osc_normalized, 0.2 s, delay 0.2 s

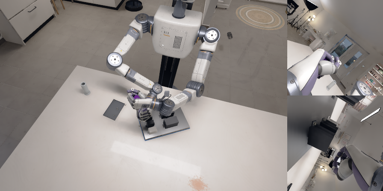R 623 -81 873, 68 -70 -21, 73 69 3, 0, tips 18 41 106, 19 53 108, 6 45 63, -10 43 56, -22 42 51. L 589 -135 1092, -48 -87 5, -86 46 -21, 0, tips 37 -65 101, 20 -36 71, 6 -34 71, -9 -29 69, -22 -28 69. Base. Camera 1045 81 1784, -54 -16 -83, -30 95 2

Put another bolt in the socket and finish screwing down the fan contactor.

[0.001, -0.001, -0.003, 0.000, 0.000, 0.000, 0.90, 0.000, -0.029, 0.006, -0.003, 0.029, 0.000, 0.000, -0.003, 0.025, 0.000, -0.014, 0.013, 0.000, -0.007, 0.015, 0.000, 0.000, 0.000, 0.000, 0.000, 0.000, 1.00, 0.000, 0.000, 0.000, 0.000, 0.000, 0.000, 0.000, 0.000, 0.000, 0.000, 0.000, 0.000, 0.000, 0.000, 0.000, 0.000, 0.000, 0.000]
